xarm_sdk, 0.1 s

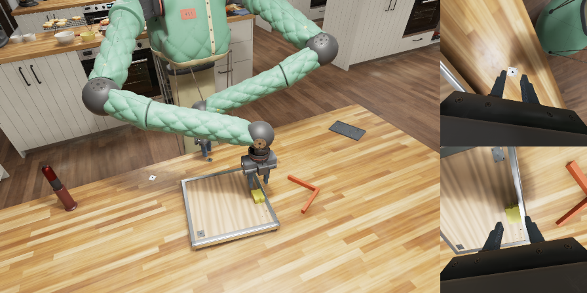R 812 -38 115, 0 0 -100, 14 99 0, 46. L 499 -129 51, 0 0 -100, -72 70 0, 30. Base. Camera 1390 -357 821, -74 24 -63, 36 93 -7
right.set_servo_cartesian([812.4, -38.0, 115.0, -180.0, -0.2, 172.0])
right.set_gripper_position(354)
left.set_servo_cartesian([499.4, -128.5, 50.8, -180.0, -0.1, -134.3])
left.set_gripper_position(233)
base.move(0.0, 0.0, 0.0)

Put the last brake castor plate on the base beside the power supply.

right.set_servo_cartesian([812.6, -37.9, 114.9, -179.9, -0.3, 172.0])
left.set_servo_cartesian([499.7, -126.9, 24.2, -180.1, 0.1, -135.1])
left.set_gripper_position(106)
